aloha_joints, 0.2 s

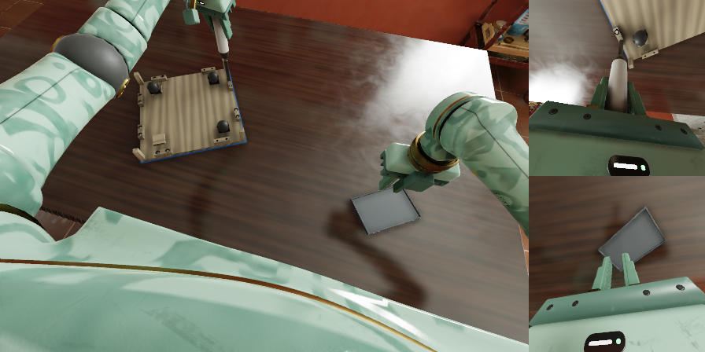R joints 48 39 -51 118 109 -138 -72, 408 -188 863, 0 0 -100, 9 -100 0, 20. L joints 73 24 -36 54 77 -105 35, 694 306 942, 32 -5 -95, 17 99 0, 30. Torso joints 307. Base. Camera 137 18 1321, 42 13 -90, 29 -96 0
[1.268, 0.418, -0.622, 0.935, 1.336, -1.836, 0.604, 0.27, 0.833, 0.680, -0.892, 2.066, 1.902, -2.401, -1.261, 0.18, 0.307, 0.000, 0.000, 0.000]

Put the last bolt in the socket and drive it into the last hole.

[1.267, 0.416, -0.623, 0.922, 1.335, -1.832, 0.595, 0.00, 0.834, 0.678, -0.892, 2.064, 1.902, -2.402, -1.261, 0.18, 0.307, 0.000, 0.000, 0.000]
